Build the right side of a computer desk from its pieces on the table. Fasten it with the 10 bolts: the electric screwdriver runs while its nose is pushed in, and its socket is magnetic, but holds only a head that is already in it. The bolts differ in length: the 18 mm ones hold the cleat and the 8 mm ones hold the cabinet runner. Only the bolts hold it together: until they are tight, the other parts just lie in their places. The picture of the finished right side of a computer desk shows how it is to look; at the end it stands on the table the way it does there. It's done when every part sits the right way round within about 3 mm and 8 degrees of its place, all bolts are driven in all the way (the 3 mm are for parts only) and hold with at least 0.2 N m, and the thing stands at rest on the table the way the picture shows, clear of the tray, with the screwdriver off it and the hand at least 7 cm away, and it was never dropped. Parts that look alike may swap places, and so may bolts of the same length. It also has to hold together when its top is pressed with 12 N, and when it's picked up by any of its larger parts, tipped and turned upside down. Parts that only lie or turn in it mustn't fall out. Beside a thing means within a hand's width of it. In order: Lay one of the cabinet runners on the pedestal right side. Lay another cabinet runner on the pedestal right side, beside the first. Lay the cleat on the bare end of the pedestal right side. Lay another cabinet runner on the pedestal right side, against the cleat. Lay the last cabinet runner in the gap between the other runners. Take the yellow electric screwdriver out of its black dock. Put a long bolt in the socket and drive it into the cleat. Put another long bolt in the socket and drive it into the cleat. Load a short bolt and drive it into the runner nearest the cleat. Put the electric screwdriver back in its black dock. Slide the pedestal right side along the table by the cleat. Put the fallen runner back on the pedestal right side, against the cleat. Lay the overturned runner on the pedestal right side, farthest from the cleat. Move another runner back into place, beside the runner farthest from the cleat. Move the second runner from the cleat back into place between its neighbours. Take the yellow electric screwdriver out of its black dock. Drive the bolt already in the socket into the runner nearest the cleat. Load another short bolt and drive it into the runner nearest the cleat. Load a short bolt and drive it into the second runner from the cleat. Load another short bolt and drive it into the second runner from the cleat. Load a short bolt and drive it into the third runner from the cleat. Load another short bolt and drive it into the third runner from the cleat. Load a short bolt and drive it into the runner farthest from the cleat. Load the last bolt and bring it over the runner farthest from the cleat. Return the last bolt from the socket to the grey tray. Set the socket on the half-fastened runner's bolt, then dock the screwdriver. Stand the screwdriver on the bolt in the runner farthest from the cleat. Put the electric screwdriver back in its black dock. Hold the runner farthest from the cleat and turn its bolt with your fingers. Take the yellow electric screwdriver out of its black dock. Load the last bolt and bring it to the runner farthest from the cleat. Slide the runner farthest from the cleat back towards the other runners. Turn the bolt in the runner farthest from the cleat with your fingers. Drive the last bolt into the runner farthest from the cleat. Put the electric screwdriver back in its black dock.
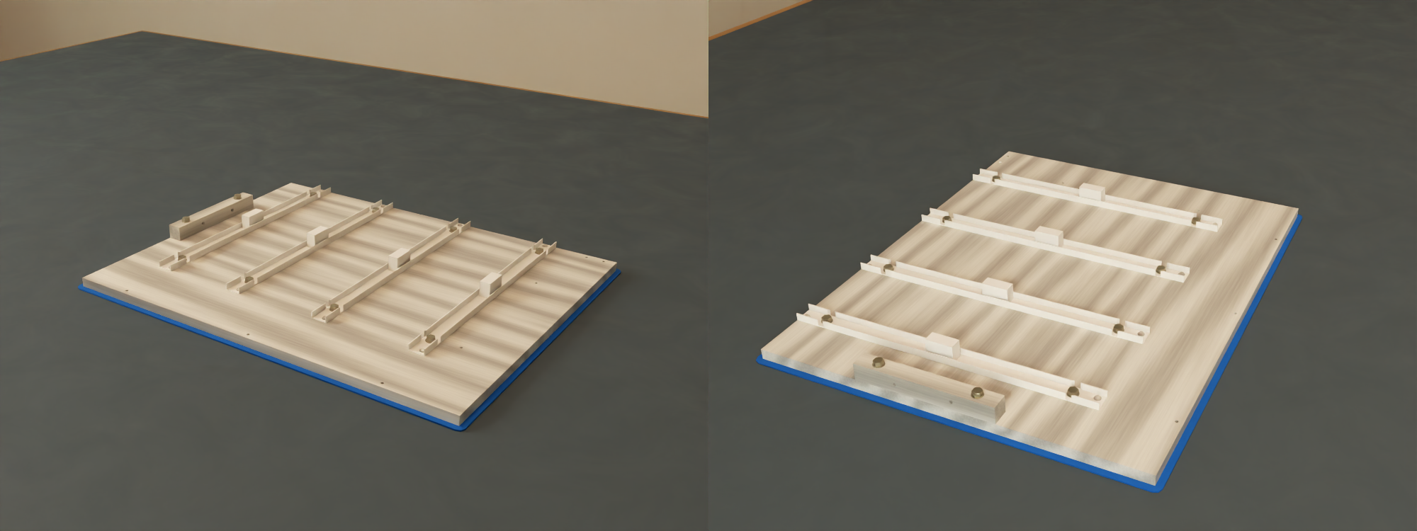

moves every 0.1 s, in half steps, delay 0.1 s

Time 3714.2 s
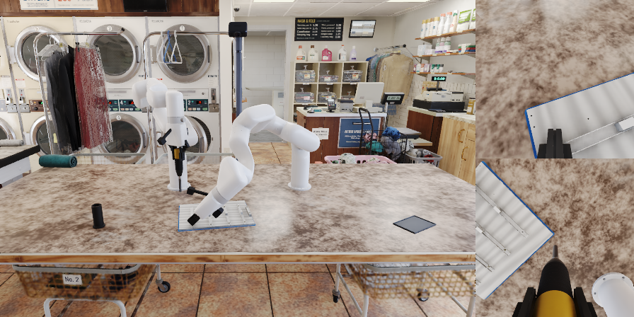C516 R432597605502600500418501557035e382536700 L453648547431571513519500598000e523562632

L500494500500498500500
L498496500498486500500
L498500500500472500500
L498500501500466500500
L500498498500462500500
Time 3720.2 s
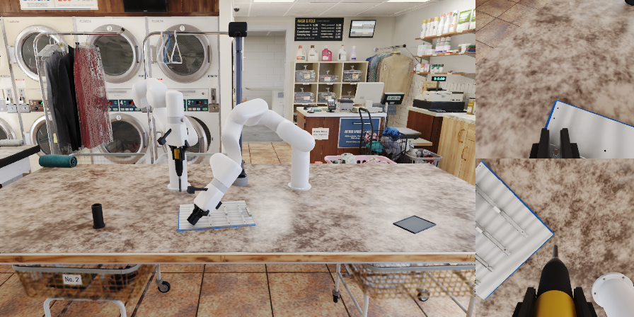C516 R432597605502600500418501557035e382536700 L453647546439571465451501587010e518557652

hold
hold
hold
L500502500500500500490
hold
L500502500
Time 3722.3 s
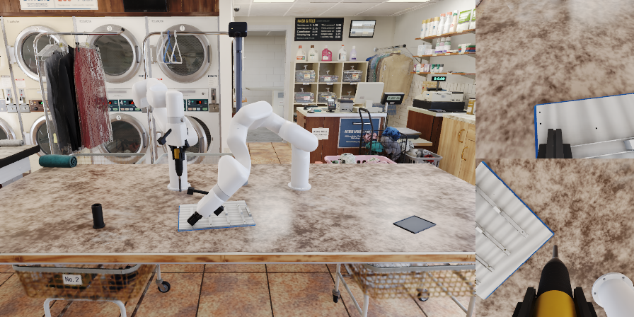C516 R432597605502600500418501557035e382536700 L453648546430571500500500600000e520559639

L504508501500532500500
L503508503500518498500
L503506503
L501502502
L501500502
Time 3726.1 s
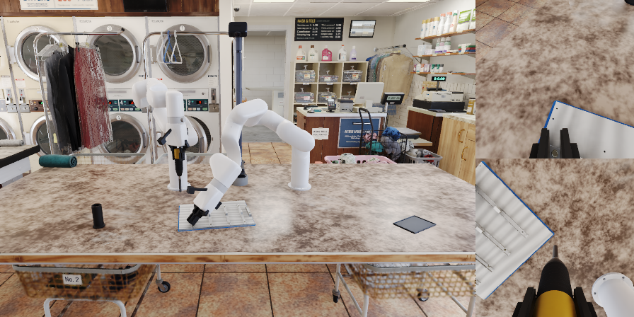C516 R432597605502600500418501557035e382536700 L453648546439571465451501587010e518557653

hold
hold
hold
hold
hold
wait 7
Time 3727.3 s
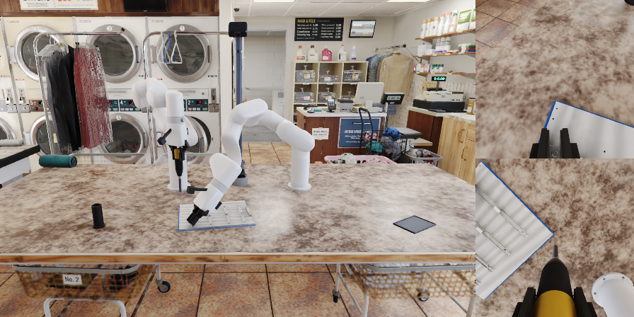C516 R432597605502600500418501557035e382536700 L453648546439571465451501587010e518557653

hold
hold
hold
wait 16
L500500500500500500490
hold
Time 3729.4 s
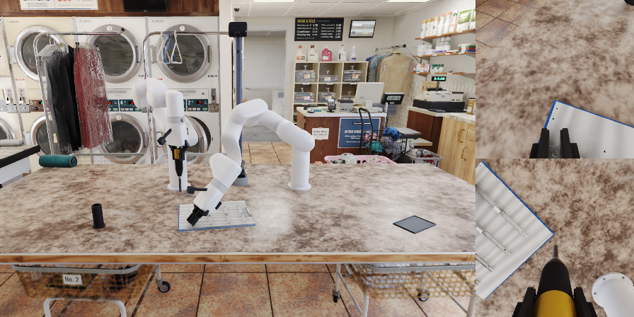C516 R432597605502600500418501557035e382536700 L453648546439571465451501587010e518557653

hold
hold
hold
L500502500
L500504500
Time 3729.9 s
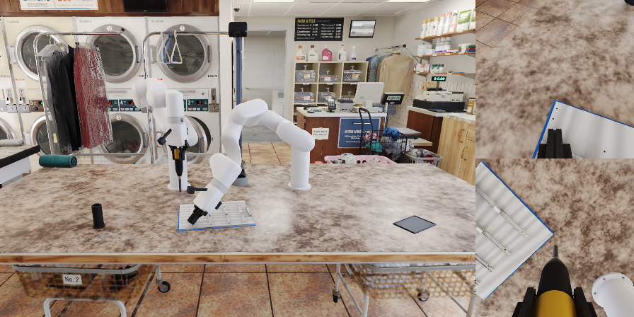C516 R432597605502600500418501557035e382536700 L453648546439571466451501587000e518557653

L500506500
L500504498
L500504498
L502508500
L502508500500512500500
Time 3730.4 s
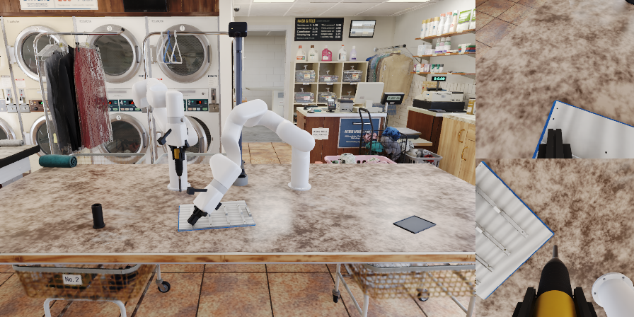C516 R432597605502600500418501557035e382536700 L453648546439571466451501587000e517558652

L502508500500526500500
L502508500500536500500e509496465
L502508500500538500500
L502508500502538499500
L501508502502538499500
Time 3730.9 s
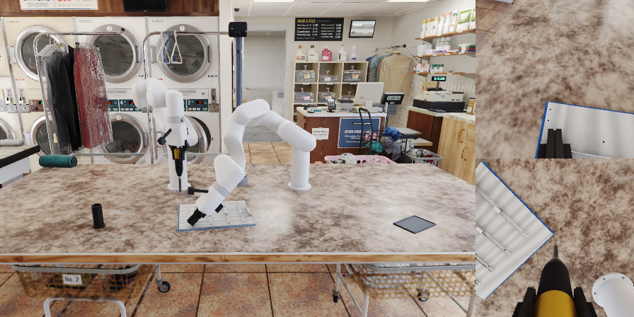C516 R432597605502600500418501557035e382536700 L453648546432570480473501596000e519557646

L503508503500538500500
L503508503500538500500
L503508503500538498500
L503508503500536498500
L503508503502524499500
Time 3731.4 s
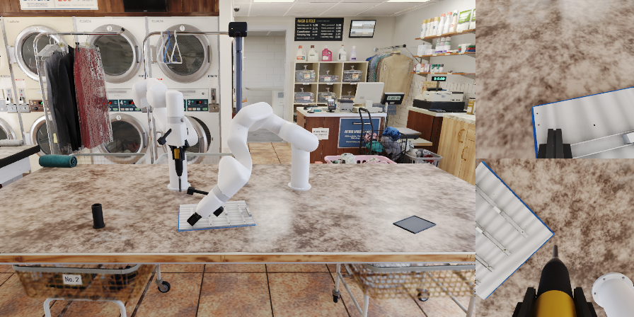C516 R432597605502600500418501557035e382536700 L453648546430571507511501599000e521562634

L503508503502510500500
L501504502
L501502502
L501500502500500498500
L500498502500500498514
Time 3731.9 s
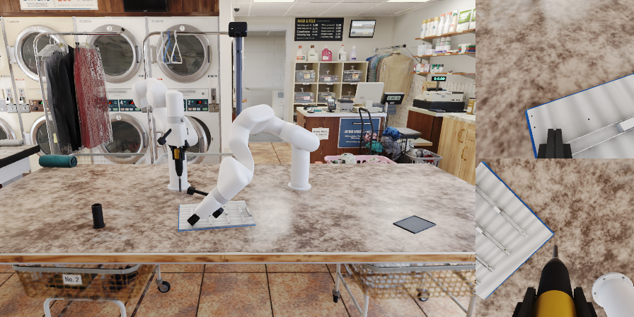C516 R432597605502600500418501557035e382536700 L453648546430570513518500598000e522563633

L500496500500500500510
L498494500
L500496498500488500500
L500498500500474500500
L498500501500464500500
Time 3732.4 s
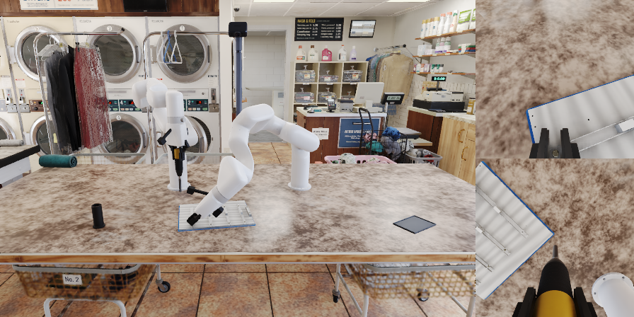C516 R432597605502600500418501557035e382536700 L453648546430571510515500599010e521562634

L498500500500462500500e494478540
L500500500500462500500
L500500498498462500500
L498500501498464500500
L500500498500464500500
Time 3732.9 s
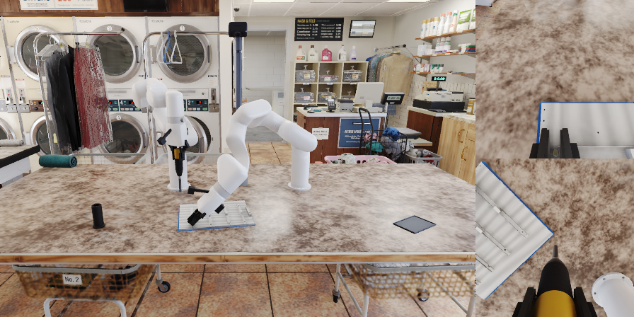C516 R432597605502600500418501557035e382536700 L453648546430571487481500598010e520557644

L500500498500462500500
L498502501499462498500
L499502504499474498500
hold
hold
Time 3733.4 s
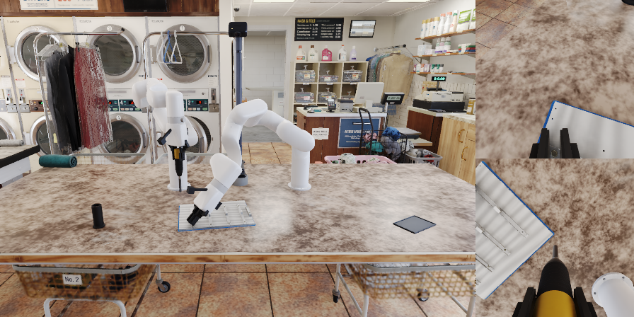C516 R432597605502600500418501557035e382536700 L453648547438571466452500588010e517558653

hold
hold
hold
hold
hold
L500500500500500500490
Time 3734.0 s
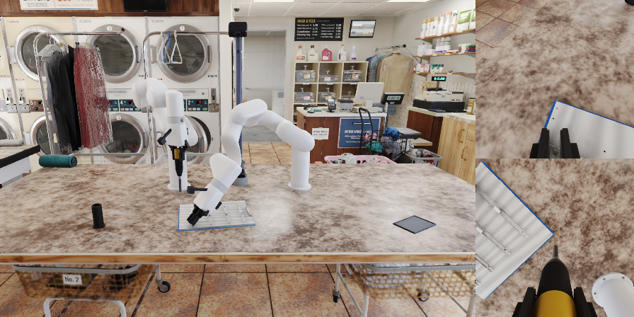C516 R432597605502600500418501557035e382536700 L453648546439571465451501587010e517558653

hold
L500502500
hold
L500504500
L500504500
L500506500
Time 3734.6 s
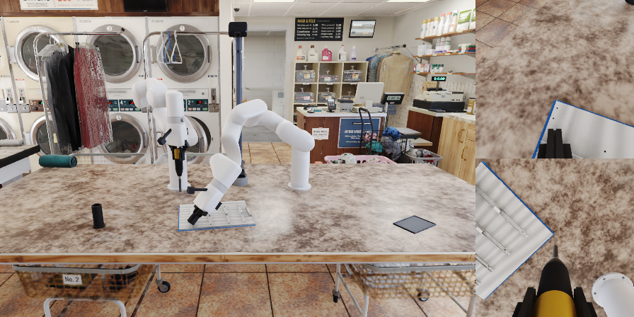C516 R432597605502600500418501557035e382536700 L453648546439571465451501587000e517558653

L500506500
L500508500500506500500e503498488
L502508500500520500500
L502508500502532500500
L502508500502536500500
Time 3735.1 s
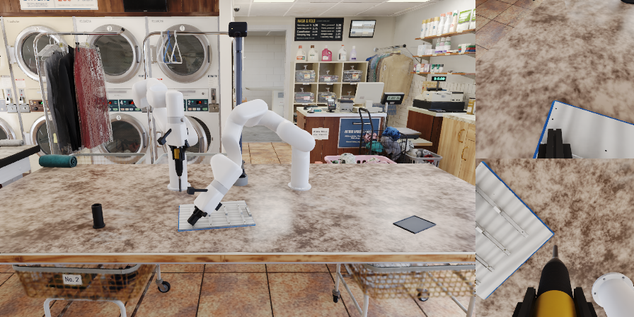C516 R432597605502600500418501557035e382536700 L453648546436571469457501590000e518557651

L501508502500538498500
L501508502500538498500
L501508502500538500500
L501508502500538500500
L502508500502538499500
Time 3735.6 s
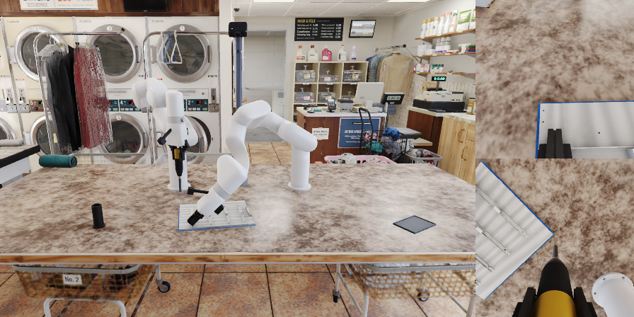C516 R432597605502600500418501557035e382536700 L453648546430571492490501599000e519559642

L502508500502538499500
L503508503500532500500
L503508503500518500500
L501506502
L501504502
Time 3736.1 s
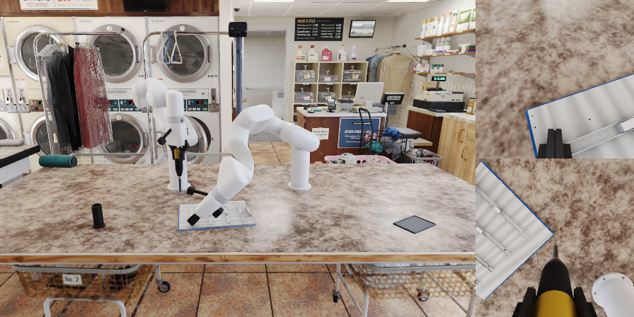C516 R432597605502600500418501557035e382536700 L453648546430571513519501598000e521563633

L501500502
L501498502
L500496500500500500510
L500494498
L500496498500494500500
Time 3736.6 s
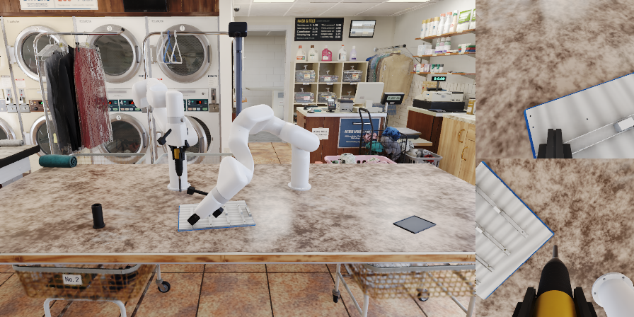C516 R432597605502600500418501557035e382536700 L453648547431571513519500598000e521563633

L500498500500480500500
L498500501500468500500e496476534
L498498501500464500500
L500500498500462500500
L500502502500462500500
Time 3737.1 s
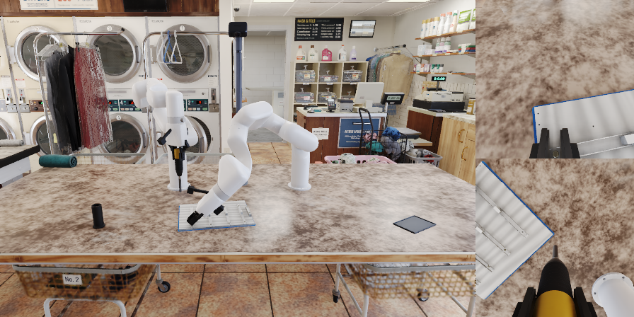C516 R432597605502600500418501557035e382536700 L453647546429571499499500600010e521559639

L500500500500462500500
L500498500498464500500
L500500500499462498500
L498500500500462498500
L500502500500468500500
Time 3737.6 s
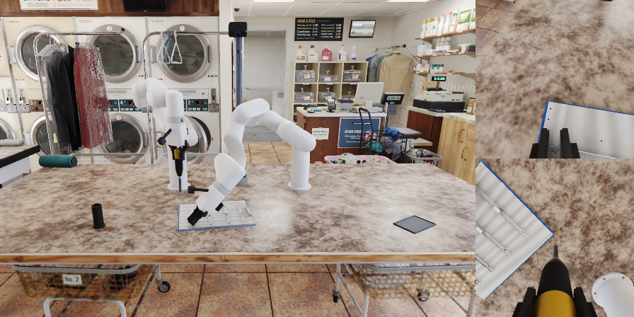C516 R432597605502600500418501557035e382536700 L453647546434571475464500593010e518557650

L500502500498484500500
L498500501
hold
L500500500500500500500
hold
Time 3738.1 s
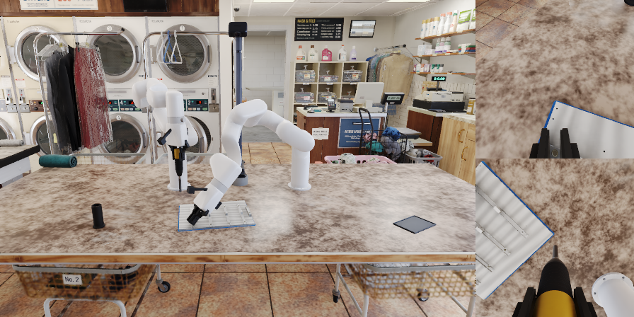C516 R432597605502600500418501557035e382536700 L453647546439571466451500587010e517558653

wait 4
L500500500500500500490
hold
L500502500
L500504500
L500504500
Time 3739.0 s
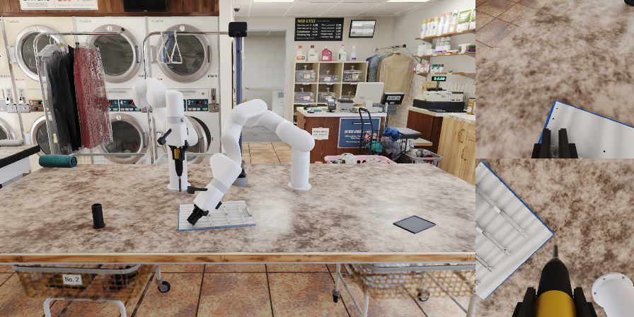C516 R432597605502600500418501557035e382536700 L453648546439571466451500587000e517558653

L500504500
L500506500
L500506500
L502508500500508500500
L502508500500522500500e506496477
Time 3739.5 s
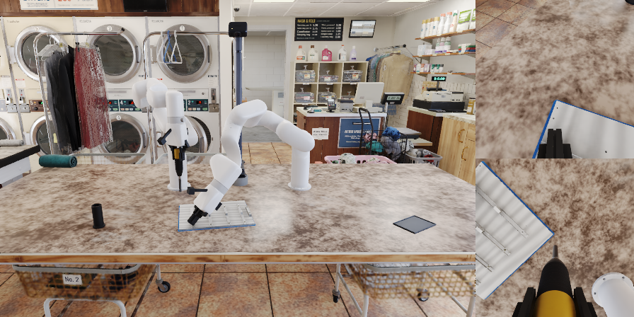C516 R432597605502600500418501557035e382536700 L453648546438571465451500587000e517559653

L502508500500532500500
L502508500500538498500
L502508500500538498500
L501508502502538500500
L501508502502538500500
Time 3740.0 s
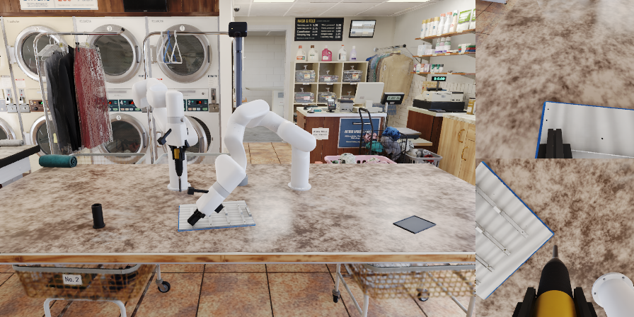C516 R432597605502600500418501557035e382536700 L453648546431571484478501597000e519558646

L501508502500538498500
L501508502500538498500
L501508502500538500500
L503508503500530500500
hold
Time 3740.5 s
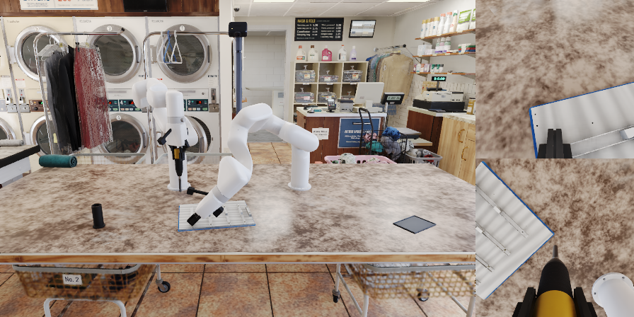C516 R432597605502600500418501557035e382536700 L453648546430571509513501599000e521562635

L503506503
L503502503
L502500500
L500498500
L500496500500500500504
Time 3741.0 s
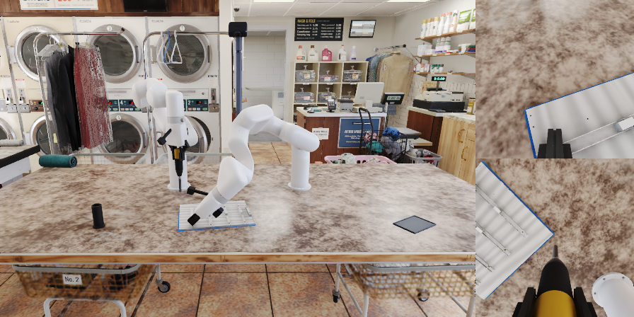C516 R432597605502600500418501557035e382536700 L453648547431571513519501598000e521563633

L500494500
L500496498500492500500
L500498498500478500500e498482522
L498500501500468500500
L498498501500462500500
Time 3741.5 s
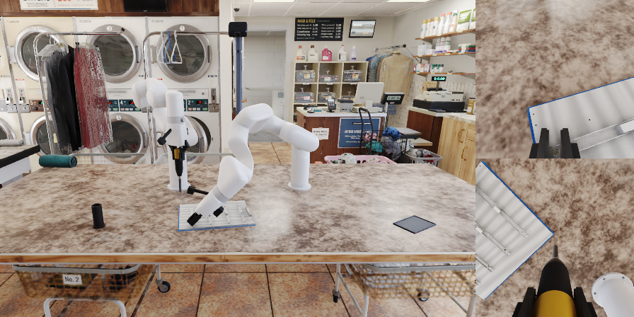C516 R432597605502600500418501557035e382536700 L453648546430571508511500599010e521561636

L500502502500462500500
L500498498500462500500
L500500498500462500500
L498500500500464500500
L500500500499464498500
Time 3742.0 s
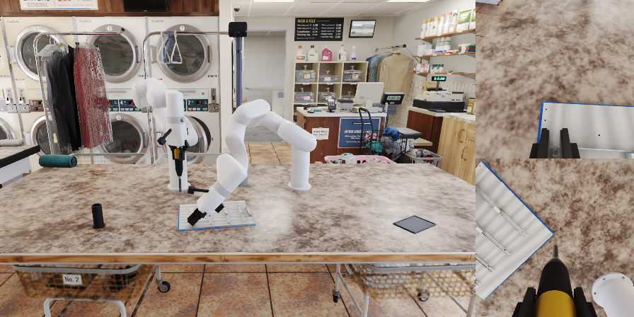C516 R432597605502600500418501557035e382536700 L453647546431571483476500597010e519557647

L500500500498462500500e494500532
L498502501500470500500
hold
hold
hold
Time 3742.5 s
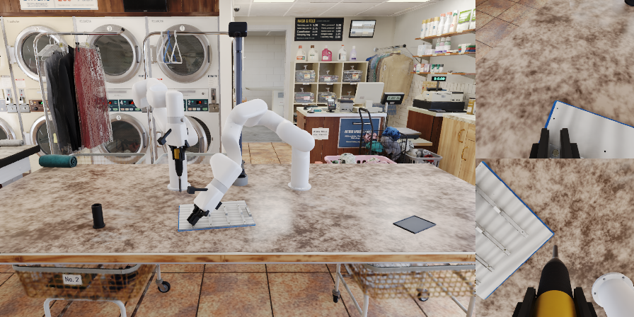C516 R432597605502600500418501557035e382536700 L453647546438571466451500587010e517558653

hold
hold
hold
hold
hold
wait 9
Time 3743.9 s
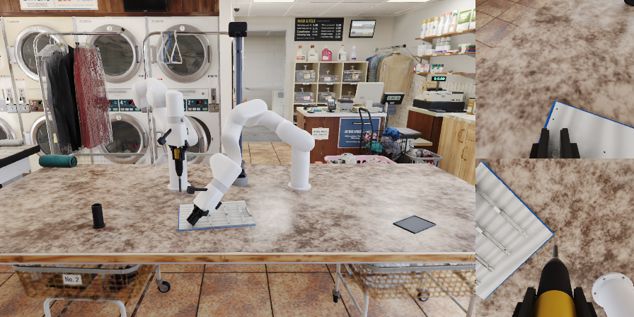C516 R432597605502600500418501557035e382536700 L453648546438571466451500587010e517558653

hold
hold
hold
hold
hold
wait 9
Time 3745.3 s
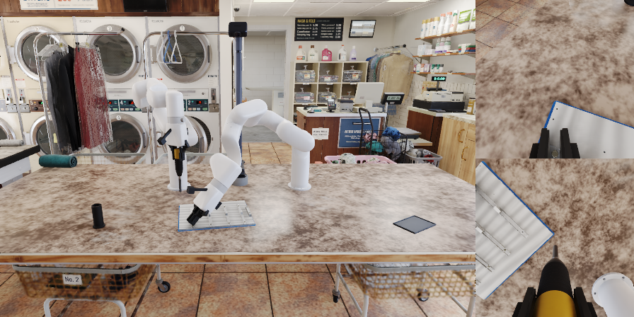C516 R432597605502600500418501557035e382536700 L453648546438571466451500587010e517558653

hold
hold
hold
hold
hold
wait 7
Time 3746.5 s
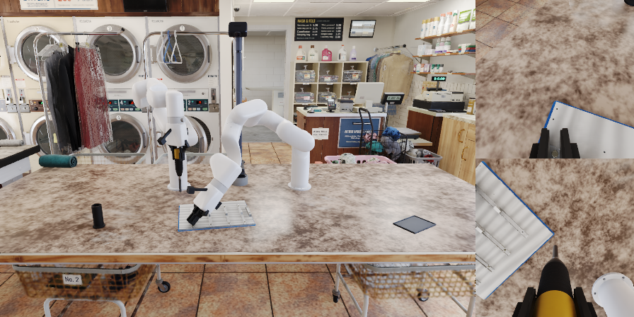C516 R432597605502600500418501557035e382536700 L453648546438571466451500587010e517558653

hold
hold
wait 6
L500500500500500500490
L500500500500504500500
L500502500500508500500
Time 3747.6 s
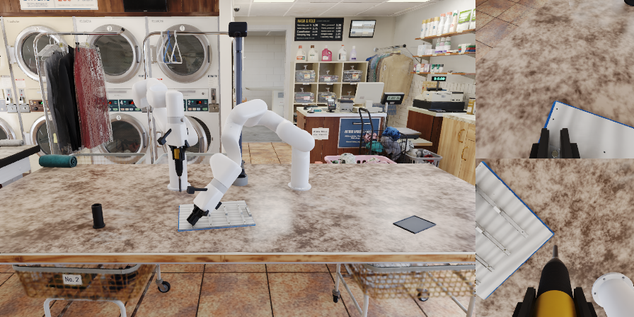C516 R432597605502600500418501557035e382536700 L453648546438571466452500588010e517558653

L502502499500510500500
L502504500500508500500
L500504500
L500506500
L500506500
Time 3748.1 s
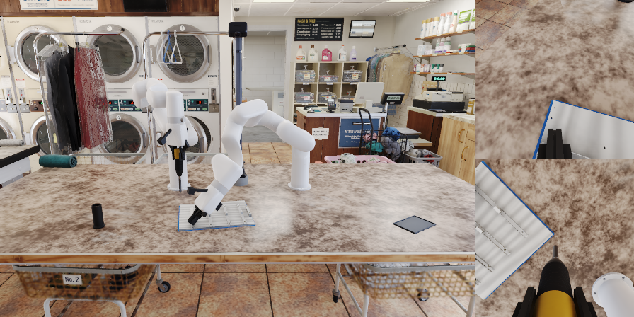C516 R432597605502600500418501557035e382536700 L453648546437571470457500590000e517558652

L502508499500506500500
L502508500500520500500
L502508500500532500500
L502508500500536498500
L502508500500538498500
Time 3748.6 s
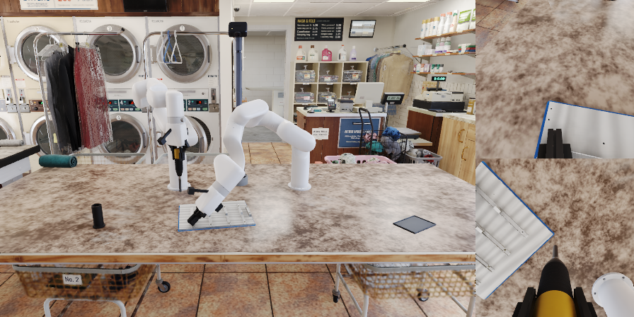C516 R432597605502600500418501557035e382536700 L453648546432570478469500595000e518558648

L502508500500538500500
L502508500500538500500
L501508502500538498500
L503508503500532498500
L503506503502518499500
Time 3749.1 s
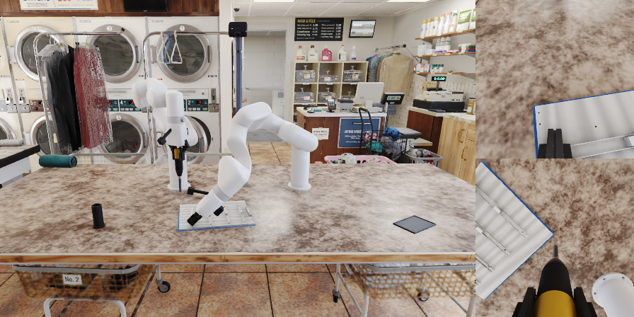C516 R432597605502600500418501557035e382536700 L453648546429571502504501600000e520561638

hold
L501502502
L501500502500500500500
L501498502
L500496500500500500510
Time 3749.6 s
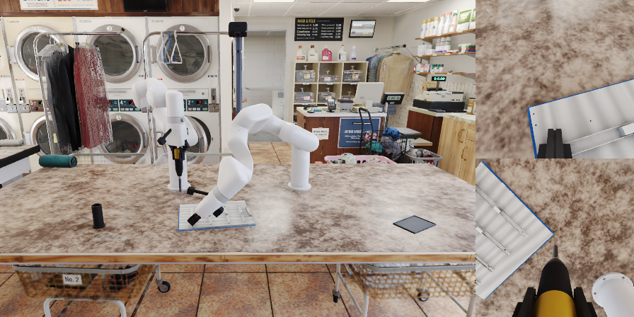C516 R432597605502600500418501557035e382536700 L453648547430571508512500599000e520562636

L498494500
L498494500500494500500
L498496500500480500500e499482520
L498500500500468500500
L500500500500464500500
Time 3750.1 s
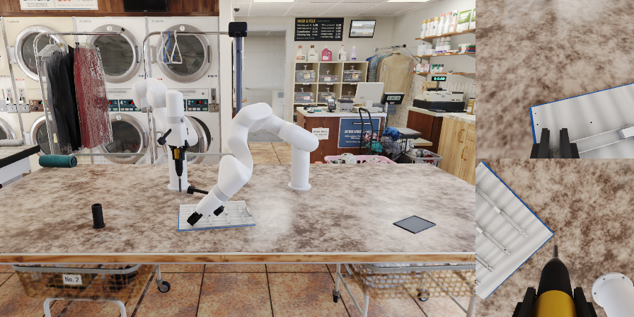C516 R432597605502600500418501557035e382536700 L453647547429571504505500600010e520560638

L502502500500462500500
L500500498498462500500
L500502500499462498500
L500500500500462500500
L498500500500468500500
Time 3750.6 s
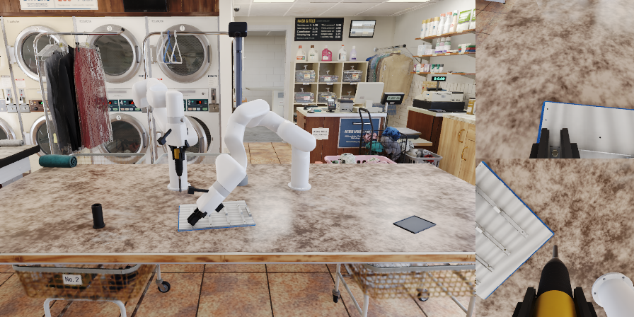C516 R432597605502600500418501557035e382536700 L453648546433571480471500596010e518558648

hold
L500498500498494500500
hold
hold
hold
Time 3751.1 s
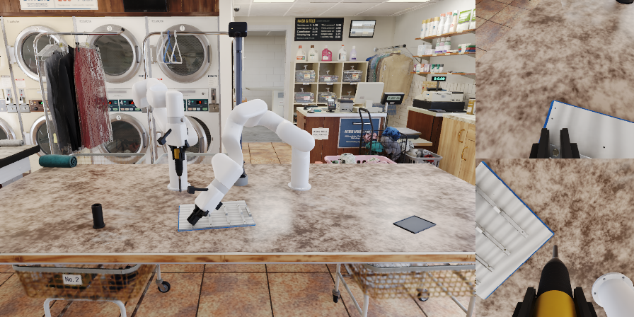C516 R432597605502600500418501557035e382536700 L453647546436571470457500590010e517558652

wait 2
L498500500500500500490
L498502500
L500504500
L502504500
L502504500
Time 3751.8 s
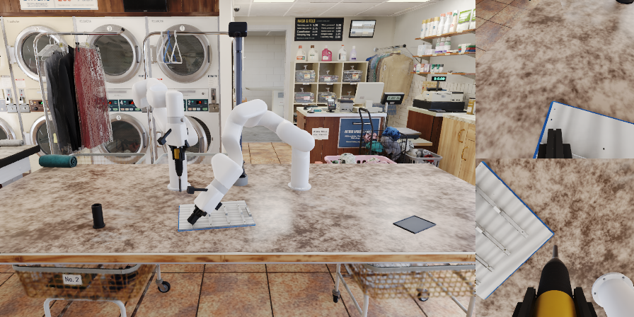C516 R432597605502600500418501557035e382536700 L453648546436571469457500590000e517558652

L502504500
L500506500
L500506500
L500508500500506500500
L502508500500520500500
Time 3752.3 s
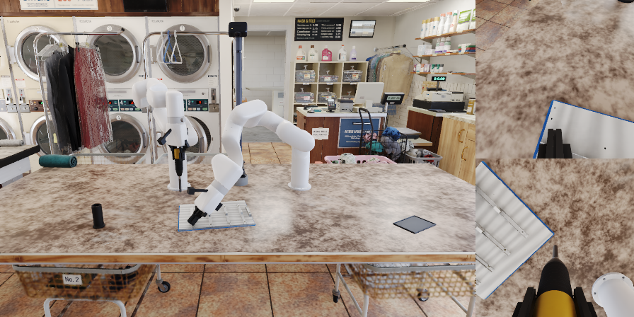C516 R432597605502600500418501557035e382536700 L453648546436571469457500590000e517559652

L502508500500532498500e509498465
L502508500500538498500
L501508502502538500500
L501508502502538500500
L501508502500538498500
